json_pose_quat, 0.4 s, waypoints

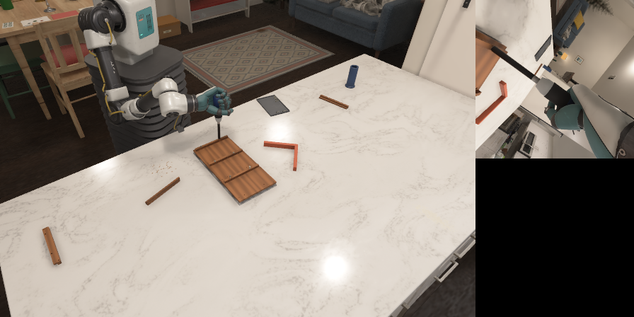R 590 -121 183, 96 26 -11, -27 96 -7, 0, tips 35 62 104, 20 35 71, 5 34 70, -9 31 66, -24 37 55. Base. Camera 1131 -943 832, -40 62 -67, 85 53 -1
{"arm": {"position": [0.590, -0.121, 0.183], "rotation": [0.664, -0.124, 0.735, 0.065], "gripper": 0.000, "thumb": [0.035, 0.062, 0.104], "index": [0.020, 0.035, 0.071], "middle": [0.005, 0.034, 0.070], "ring": [-0.009, 0.031, 0.066], "little": [-0.024, 0.037, 0.055]}, "base": [0.000, 0.000, 0.000]}

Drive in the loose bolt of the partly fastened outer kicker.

{"arm": {"position": [0.590, -0.122, 0.178], "rotation": [0.665, -0.122, 0.734, 0.065], "thumb": [0.034, 0.064, 0.103], "index": [0.021, 0.044, 0.058], "middle": [0.005, 0.043, 0.058], "ring": [-0.010, 0.041, 0.053], "little": [-0.020, 0.037, 0.055]}}
